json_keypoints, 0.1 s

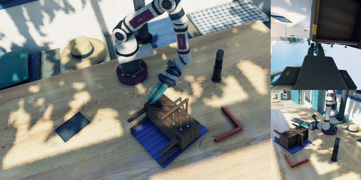R 324 30 143, 55 -81 -23, 83 56 -1, 12. Camera 971 -83 947, -67 5 -74, 24 96 -14
{"arm": {"points": [259.0, 126.8, 170.5, 311.2, 21.0, 143.4, 337.7, 39.0, 143.1]}}

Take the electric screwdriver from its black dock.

{"arm": {"points": [263.0, 144.5, 202.1, 297.0, 31.8, 160.1, 354.9, 71.2, 159.4]}}
